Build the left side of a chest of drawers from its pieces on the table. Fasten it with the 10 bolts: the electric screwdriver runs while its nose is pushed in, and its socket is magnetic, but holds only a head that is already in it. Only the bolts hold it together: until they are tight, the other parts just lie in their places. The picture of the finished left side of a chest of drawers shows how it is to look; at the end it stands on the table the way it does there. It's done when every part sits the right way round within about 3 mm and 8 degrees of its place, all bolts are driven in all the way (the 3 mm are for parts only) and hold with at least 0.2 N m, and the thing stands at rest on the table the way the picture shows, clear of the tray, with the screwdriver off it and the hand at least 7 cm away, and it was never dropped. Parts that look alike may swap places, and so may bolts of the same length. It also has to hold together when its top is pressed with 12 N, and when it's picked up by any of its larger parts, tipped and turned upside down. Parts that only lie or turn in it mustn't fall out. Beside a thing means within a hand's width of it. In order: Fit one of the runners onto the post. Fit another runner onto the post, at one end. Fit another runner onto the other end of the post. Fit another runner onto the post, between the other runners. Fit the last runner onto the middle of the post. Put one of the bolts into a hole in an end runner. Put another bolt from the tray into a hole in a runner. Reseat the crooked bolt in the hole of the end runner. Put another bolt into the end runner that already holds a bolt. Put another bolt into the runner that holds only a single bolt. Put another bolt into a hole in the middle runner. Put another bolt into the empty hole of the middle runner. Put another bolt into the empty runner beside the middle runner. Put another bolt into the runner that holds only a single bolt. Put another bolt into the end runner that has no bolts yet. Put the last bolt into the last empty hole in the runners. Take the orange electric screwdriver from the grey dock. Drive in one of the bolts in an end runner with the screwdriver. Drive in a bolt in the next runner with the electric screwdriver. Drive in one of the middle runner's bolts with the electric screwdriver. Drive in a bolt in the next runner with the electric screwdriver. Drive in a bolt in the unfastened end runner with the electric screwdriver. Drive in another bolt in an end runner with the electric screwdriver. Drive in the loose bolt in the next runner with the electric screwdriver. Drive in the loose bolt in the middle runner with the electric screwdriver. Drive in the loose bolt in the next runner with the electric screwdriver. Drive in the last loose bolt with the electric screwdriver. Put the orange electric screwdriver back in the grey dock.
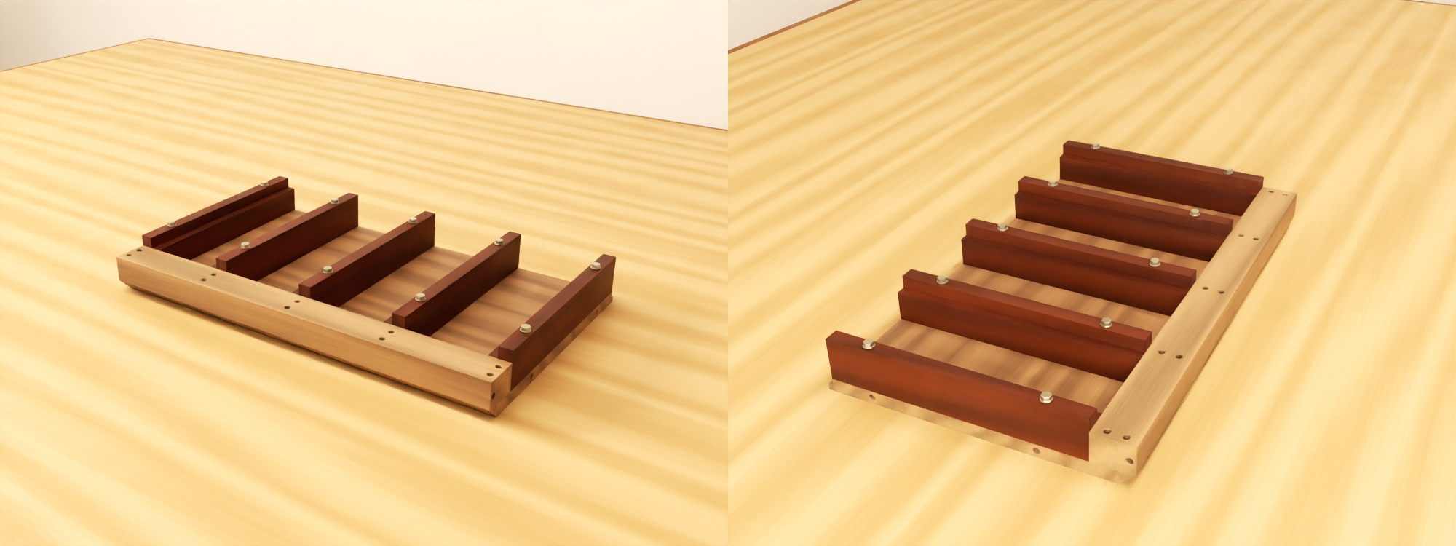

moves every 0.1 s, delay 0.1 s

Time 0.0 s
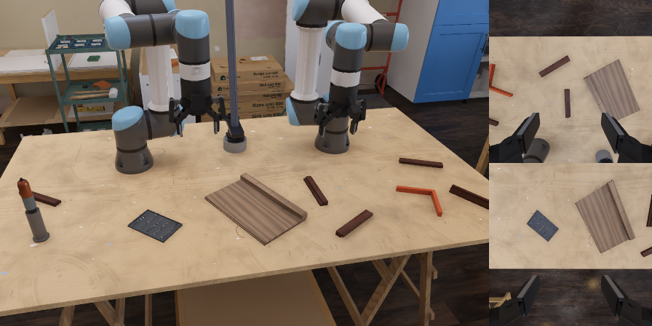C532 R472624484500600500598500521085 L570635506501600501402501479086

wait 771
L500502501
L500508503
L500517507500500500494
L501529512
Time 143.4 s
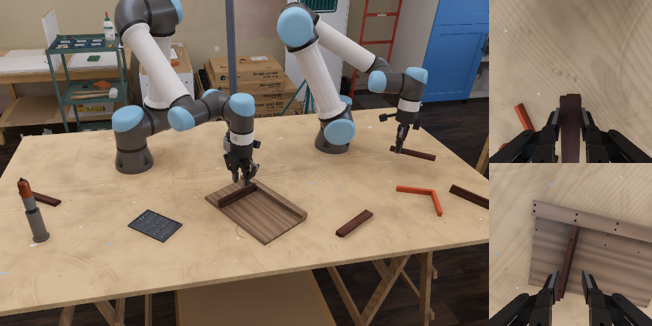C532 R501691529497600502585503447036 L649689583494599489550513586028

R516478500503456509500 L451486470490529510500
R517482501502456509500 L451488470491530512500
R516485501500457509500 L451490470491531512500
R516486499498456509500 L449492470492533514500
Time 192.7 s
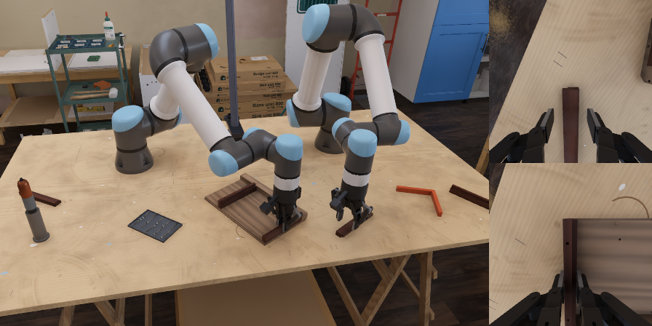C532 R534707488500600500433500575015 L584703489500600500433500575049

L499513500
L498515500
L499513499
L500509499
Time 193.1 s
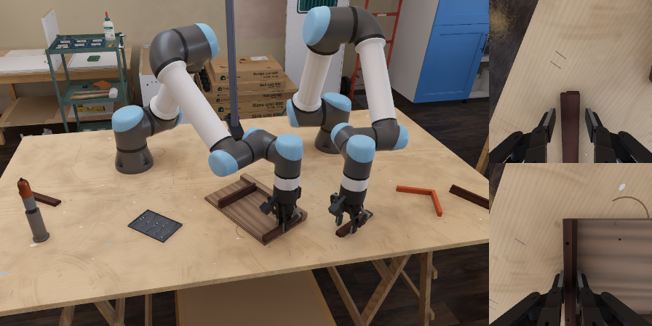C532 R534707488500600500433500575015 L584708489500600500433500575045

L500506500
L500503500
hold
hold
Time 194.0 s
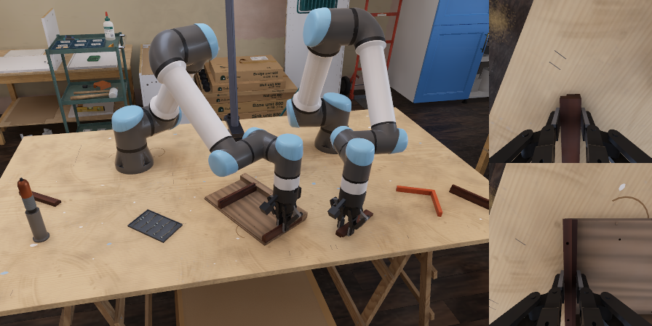C532 R534707488500600500433500575015 L584710488500600500433500575028

L500500500500500500490
hold
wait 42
R500503501500500500517
L500494500
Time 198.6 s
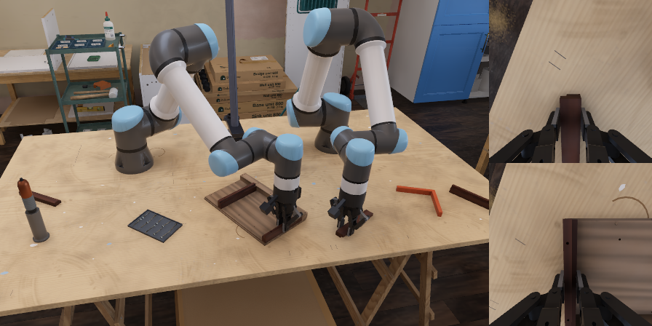C532 R534707488500600499433500575015 L584710489500600500433500575028

R500502500 L500484499
R499494499 L497470502498502499500
R499485500 L490459508497506497500
R499473500502503501500 L480457516494511495500
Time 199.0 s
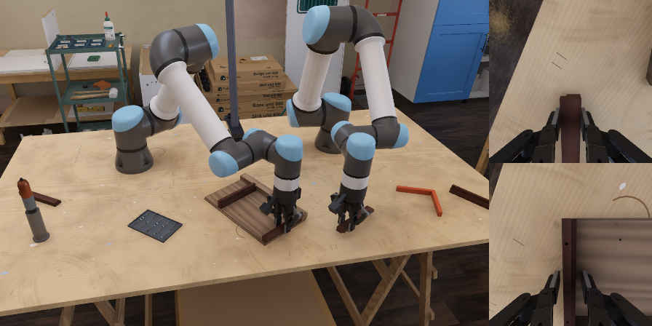C532 R534707488499600499433500575032 L583703489500600499434501575028

R498462499505508503500 L471461523491515493500
R496458498510516507505 L466470528488518492500
R493458498516524510503 L462475531486521492500
R490464497522530510500 L459481531485523493500
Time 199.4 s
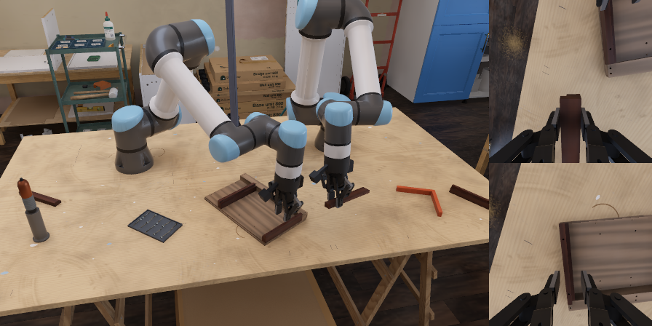C532 R533692488495600507443492582037 L572687498508599485452517586028

R488468495524532509500 L456483529483524495500
R487471494526532506500 L451487522482524496500
R486471493526532503503 L446491514482524498500
R486476496526531500500 L445495504483523500500
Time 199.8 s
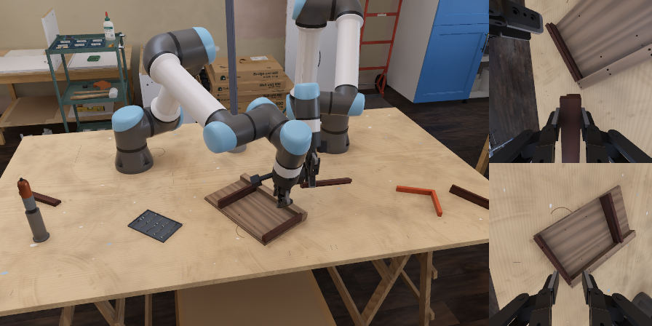C532 R528678486495591541486459590035 L552679509507591458487542590028

R488482503525530498500 L444498495483522501500
R494494509519523497500 L447501486485520502500
R500505513511513498500 L449503480487518503500
R503508511505505499500 L458503481490513504500
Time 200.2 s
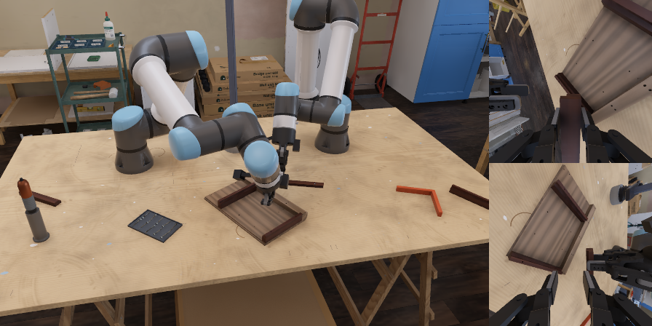C532 R524671487518574565519432571038 L529678508491578438514562577028

L469504486493508503500
L482503492496505502500
L493502495
R500501500 L499501498
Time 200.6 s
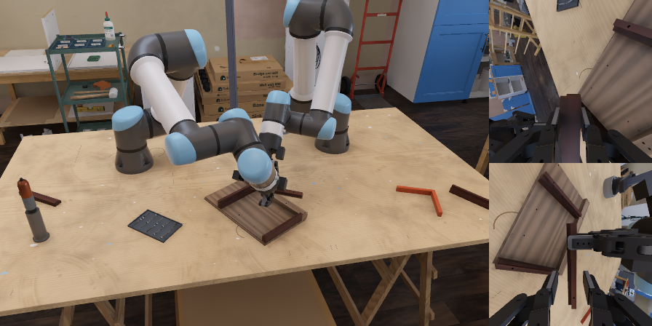C532 R524673490522571567522429567038 L515679502479571433522570567028

hold
hold
hold
hold
hold
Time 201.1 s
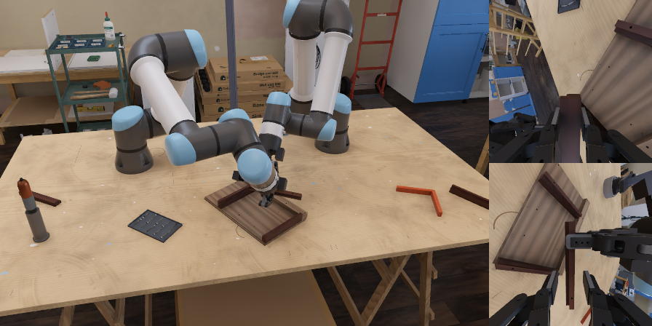C532 R524673490522571567522429567038 L515679502478571433522571567028

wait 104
R500500501500500500494
R502505504
R504511509500500500492
R505514512
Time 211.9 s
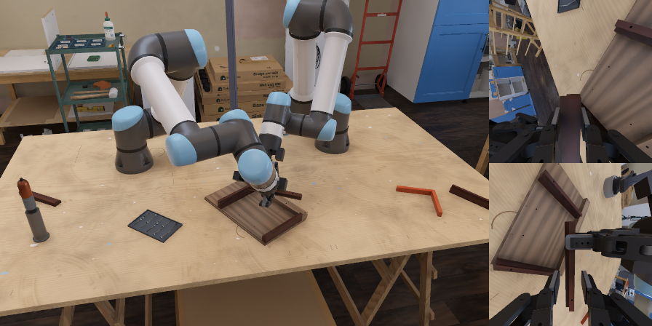C532 R525674491522571567522429567029 L515679502478571433522571567028

R504512511
R502508509
R501505506
hold
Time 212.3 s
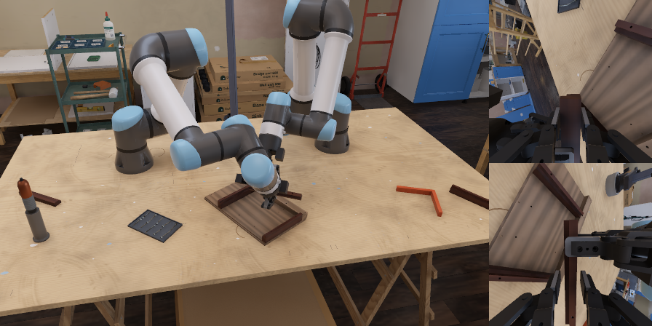C532 R526679495522570568522429567030 L515679502478571433522571567028

hold
R500500500500500500470
hold
hold
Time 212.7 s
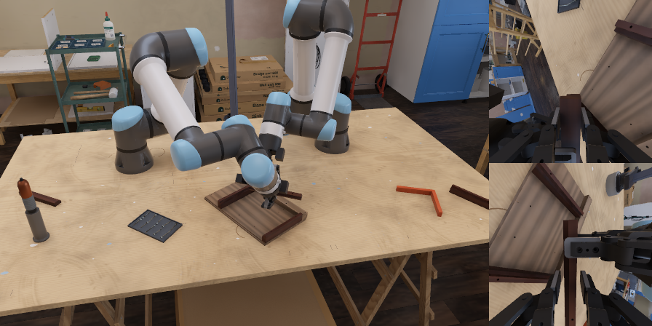C532 R526679496522571568522429567019 L515679502478571433522571567028

hold
hold
hold
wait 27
L500500500500500500516
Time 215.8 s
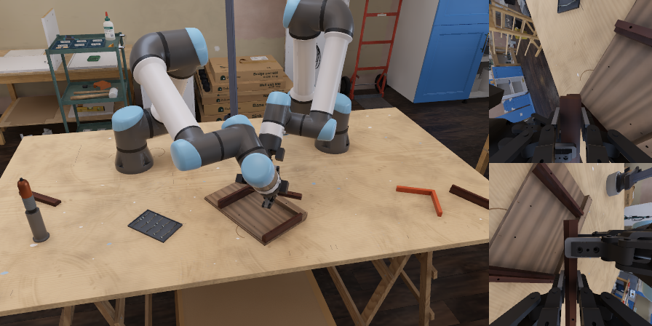C532 R526679496522571567522429567015 L515679502479571433522571567028

hold
hold
hold
L501496503
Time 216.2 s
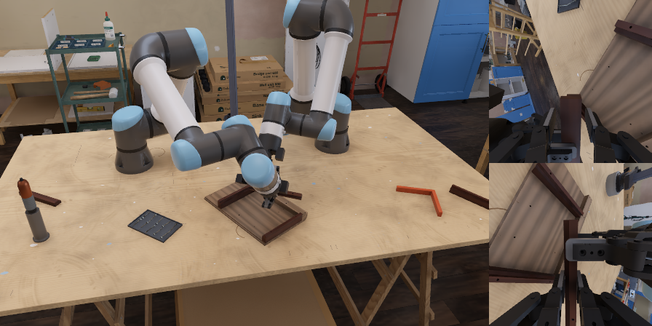C532 R527679496522570568522429567015 L515679502479571433522571567044

L504489510
R497499497 L514483517500498500500
R491497492499500500500 L529481521502495500500
R482496499496496501500 L543483520503491499500
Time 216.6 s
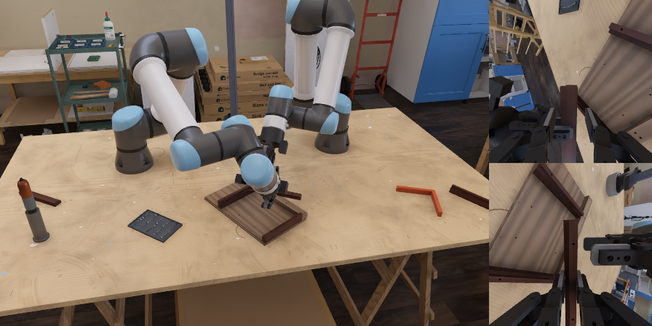C532 R526679495522571567522429567015 L519674507480571432520571568044

R472497518492489502500 L552488517504487499500
R466499534487482503500 L554496513506484499500
R465502542482477503500 L556499510507482499500
R466504544478473501500 L557502508507480499503
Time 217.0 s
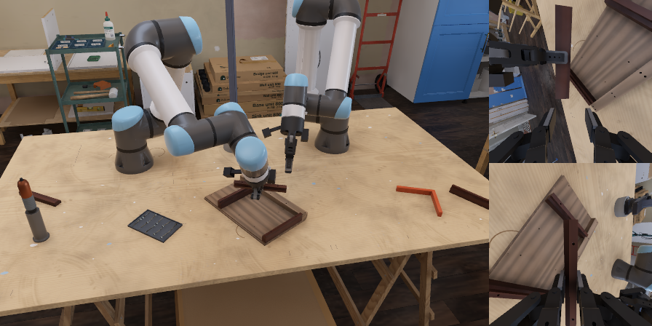C532 R513679504508580560509440579015 L541670514493575434507566575044

R466506544477470499500 L557504507507478499503
R466508543477470497500 L558505507507477499495
R465510542477470495500 L559504507508476500500
R465513542478471493500 L560504507508474501500
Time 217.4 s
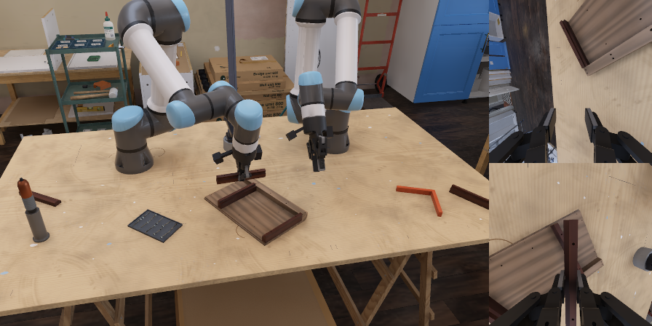C532 R499682522492595531470468590015 L566671517512581442482559579043

R467518542480473491500 L561506506508473502500
R472527537485478492500 L560507506508473503500
R480536528490485494500 L559506506508473503500
R488538518494491496500 L559506506507472504500
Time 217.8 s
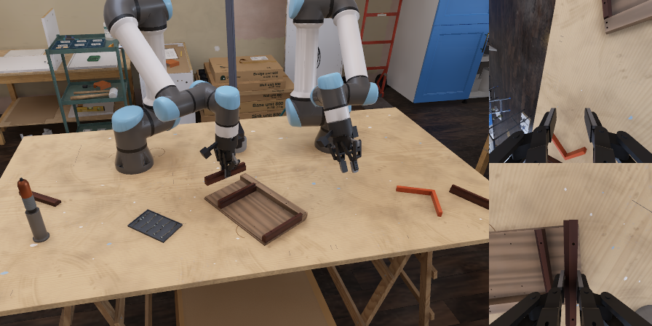C532 R486692538497600504438495578015 L591674521527587459451549572043

R495531508 L558506507507471505503
R499520502499499499500 L557506507506471506500
R500513501 L558506507505471506497
R500507501 L557506506504472506500
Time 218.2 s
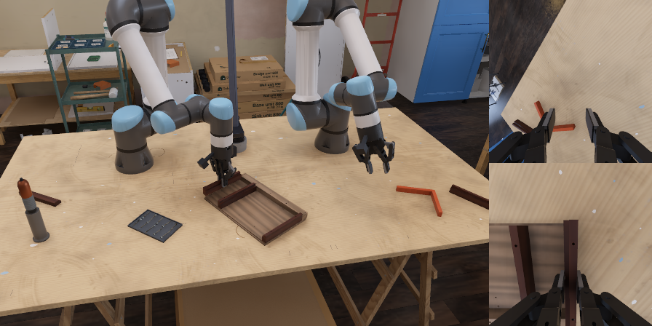C532 R484703542500600500433500574015 L616676524531593480421537549046

L558506506504472507500
L556506506503472508500
L557506505502472508500
L556505504501474507500
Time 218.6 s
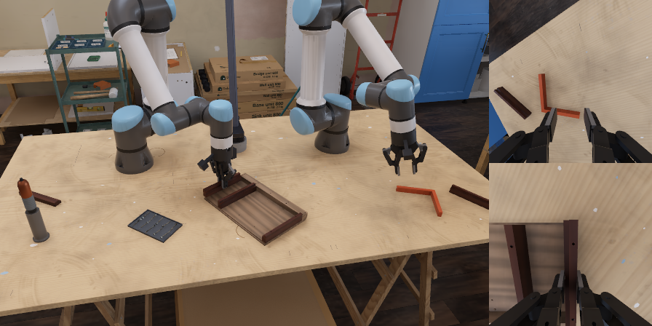C532 R484705542500600500433500574015 L640679527525597496404525513041

L556505503501474507503
L554505503500476507500
L556508504499477507500
L556509505498478506496
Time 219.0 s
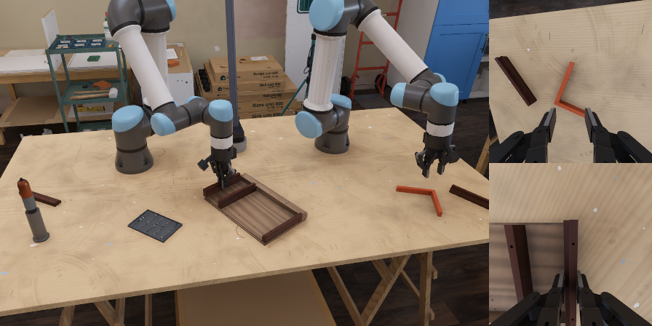C532 R484705542500600500433500574015 L664681528514599504404514477044

L554510505497479505500
L554511506497480504497
L555514506497482504500
L551518505497484504500
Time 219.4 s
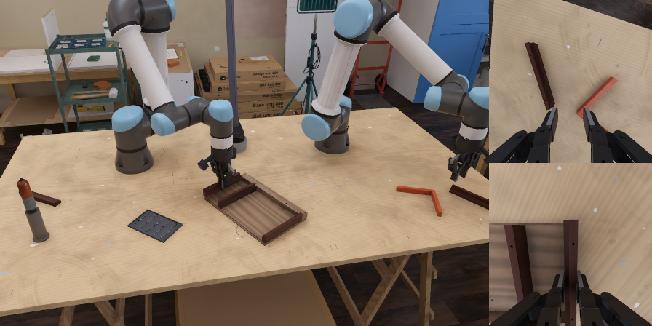C532 R484705542500600500433500574015 L688686531505600503415506448038

L546525504497486503500
L533527502498490502500
L519526501499494501500
L507517500499498499500
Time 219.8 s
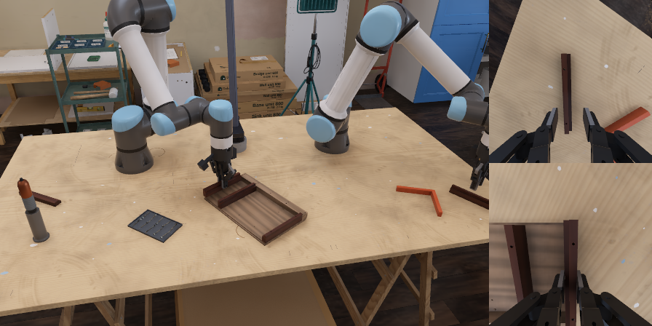C532 R484705542500600500433500574015 L705697533499600500426499433038

L501509500
hold
L499500500
hold
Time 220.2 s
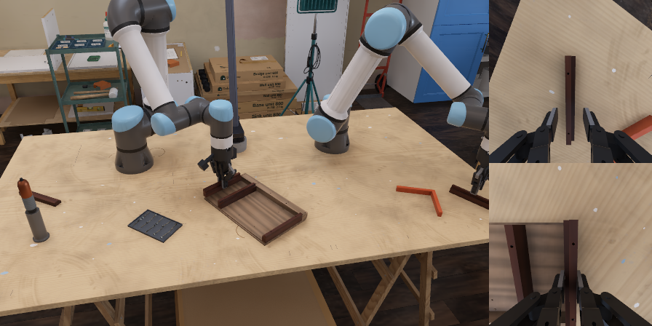C532 R484705542500600500433500574015 L706700533500600500427500432038

hold
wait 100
R501501500
R502502501
R503503501
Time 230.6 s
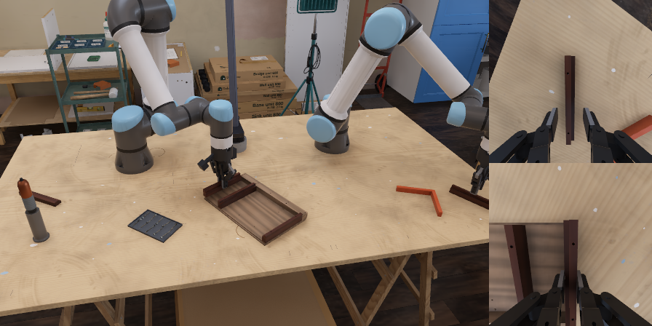C532 R484705542500600500433500574015 L706700533500600500427500432038

R503503501
R501503501
R500503501
R500503501
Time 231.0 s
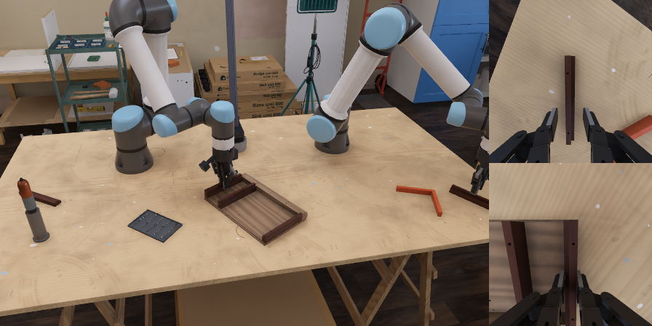C532 R485706542500600500433500574015 L706700533500600500427500432038

R500503500
hold
hold
hold
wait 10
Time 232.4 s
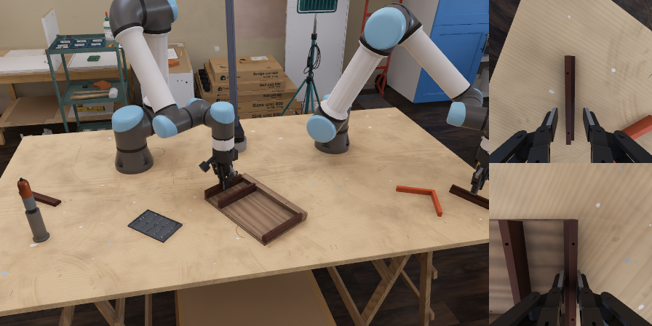C532 R485707542500600500433500574015 L706700533500600500427500432038

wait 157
L500501500500500500496
L501508499
L502515498500500500497
L501518498501500500500
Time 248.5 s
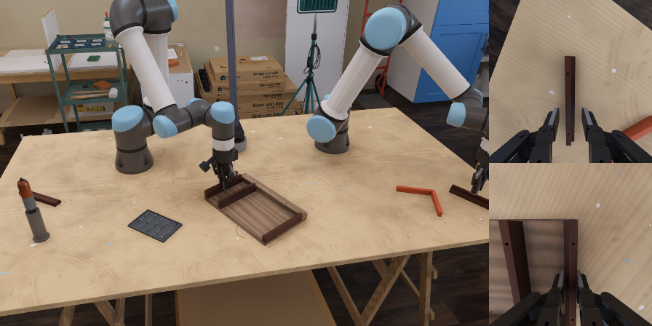C532 R485707542500600499433500574015 L706701533500600500427500432034

L501516499
L501512500
L501508500
hold
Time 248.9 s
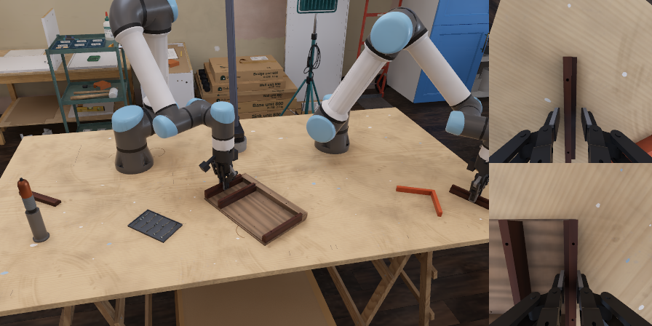C532 R485707542500600499433500574015 L707708532500600501427500432033

hold
hold
L499500500500500500467
hold
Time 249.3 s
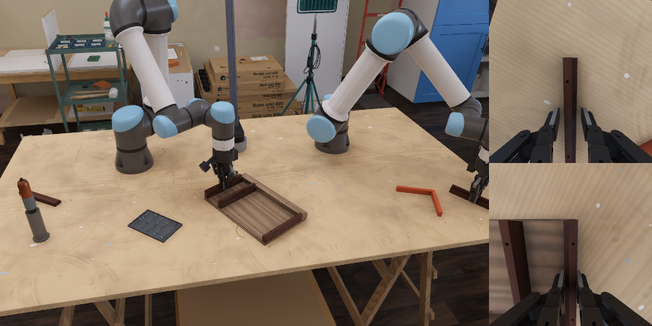C532 R485707542500600499433500574015 L707709532500600500427500432033

L500500500
hold
hold
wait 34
R500502500500500499517 L500499500
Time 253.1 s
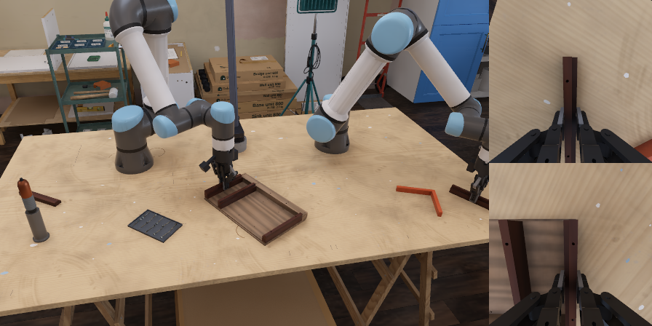C532 R485707542500600499433500574015 L707709532500600500427500432015

L500490500
R500499500 L498480499
R500489500 L487471497500498500500
R498479500 L472469495500495500500
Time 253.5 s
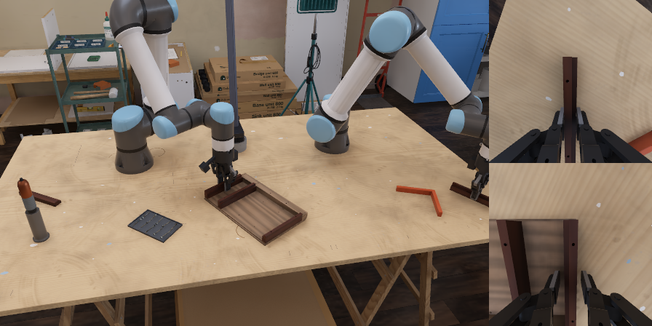C532 R485707542500600499433501574032 L706705532500600500427500432015

R491468496500501500500 L460471493500493500500
R482461491501503500500 L453478492500492500500
R469465486501506501504 L449484491501491500500
R458473483500507501503 L447487491501489501500
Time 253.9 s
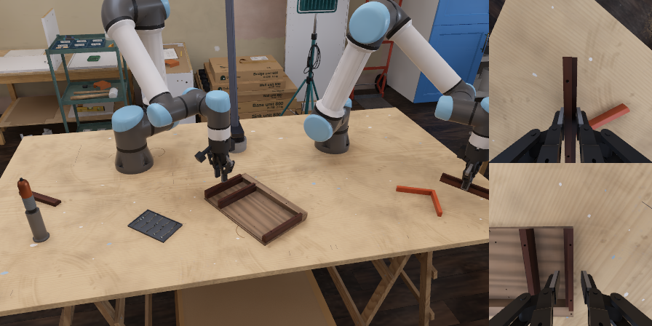C532 R481694540501600499435501576032 L691693529501600500433501426015

R452481480500508501500 L447489492500488501500
R452487478501510501500 L447491493500488501500
R450492476501511501500 L447492492500487501500
R449494477500511502500 L447493491500487501500
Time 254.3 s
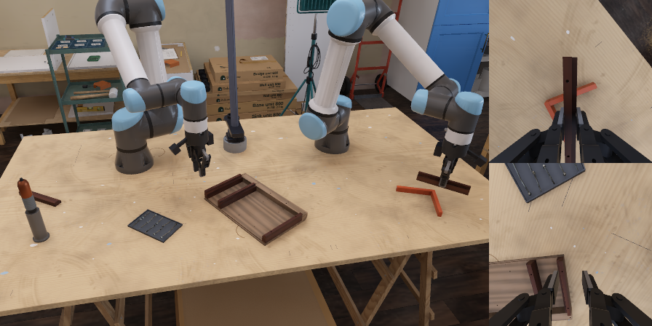C532 R462685532502600500444501583035 L668688525501600500447501415015

R448496480500511502500 L447494491500487501500
R447497483500512502504 L446494490501486501500
R446497485500513501500 L446495490501485501500
R446497488500514501500 L447496491500484501500
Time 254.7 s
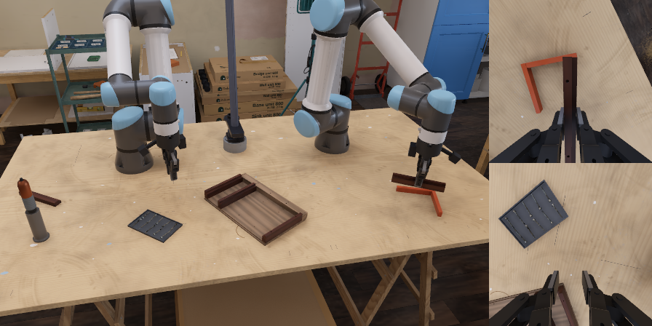C532 R440683523501600500459501591039 L645685521501600501466501406015

R446499489500514501500 L446497491499484501500
R445500489500514502503 L445497492500484501500
R446501491500514502500 L447497492500485501500
R445502493500514501500 L446497491500485501500
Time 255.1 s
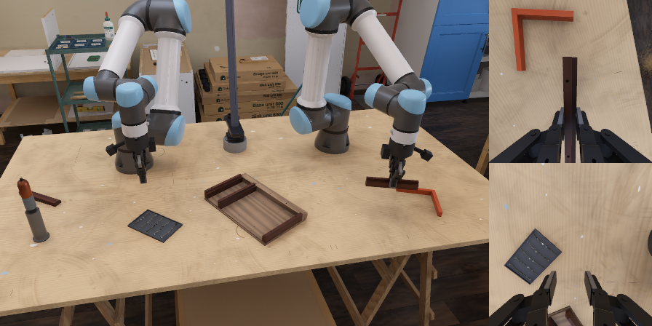C532 R417682518501600500478501598042 L622684517501600501489501401015

R444503495500514501500 L445498490500484501500
R445502497501513501504 L447499490500484501500
R445503499501513501500 L448499491500485501500
R445504500500513502500 L449500491500485501500
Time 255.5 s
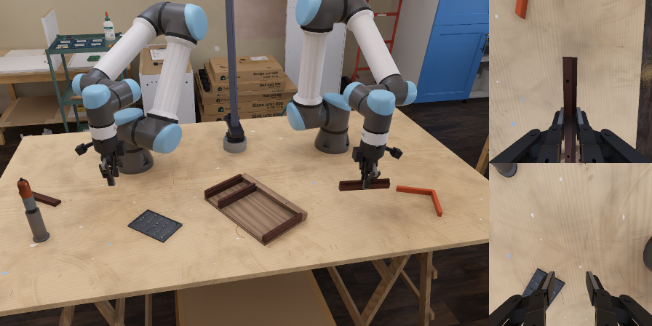C532 R394683516501600500498500600046 L598683513502600501513501401015

R444504502500513502500 L449502491500485501500
R443505505500512501500 L448503491499485501500
R446506507500511501500 L448504491499486501500
R447507508500511501503 L447504490500487501500
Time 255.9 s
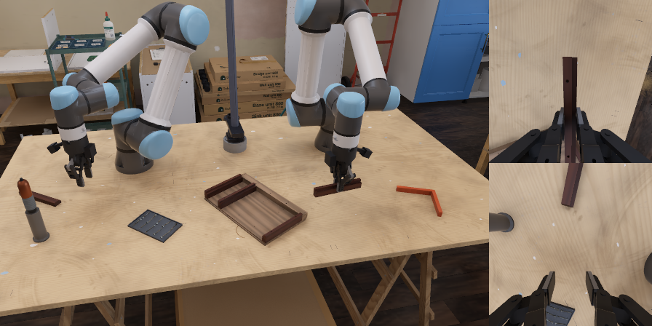C532 R370685516501600500517500599046 L576684509501600501535501406015

R447511508501510501500 L447504489500488501500
R448516509501509501503 L448505488499488501500
R455524508500508501500 L448507489499489501500
R462530506500507501500 L447509491500489501500
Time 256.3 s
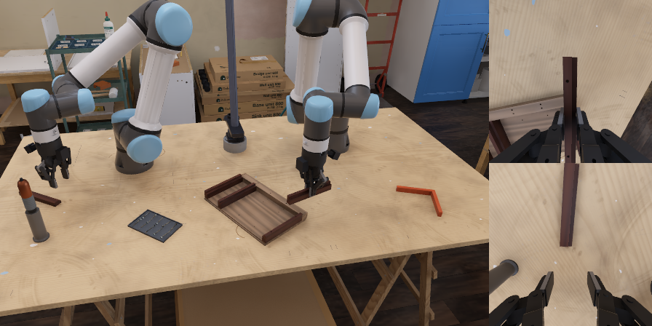C532 R348689520501600500531499595050 L553685504501600501552500415015

R478530504 L449512492500491501500
R490526502500502502500 L451518493499492501500
R498515501 L459525494499494501500
R500505500500500501500 L470529495499496501500
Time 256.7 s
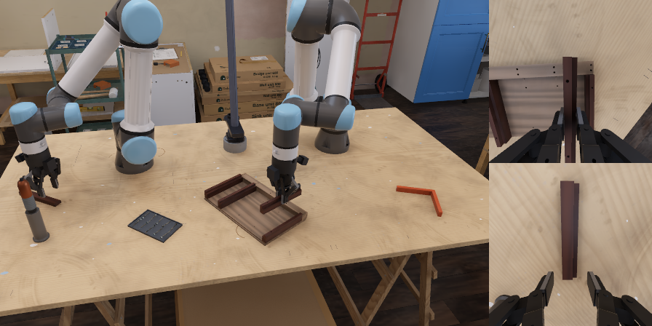C532 R337701522501600500538499593050 L531691501501600501564500423015

L483527496
R500500500 L494522498
L500515500
L501510501
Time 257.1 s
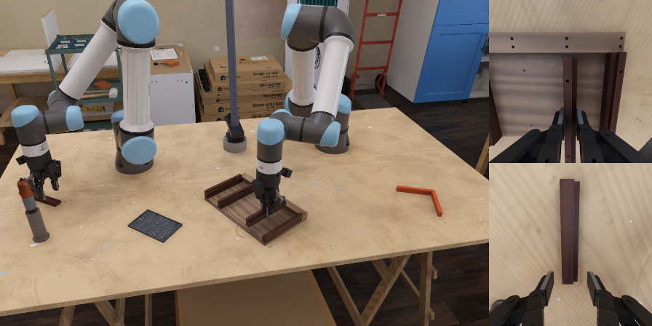C532 R337702522500600500538500593050 L522702499501600500567500425015

L500504500
hold
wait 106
L501501501
L502503502500499500500
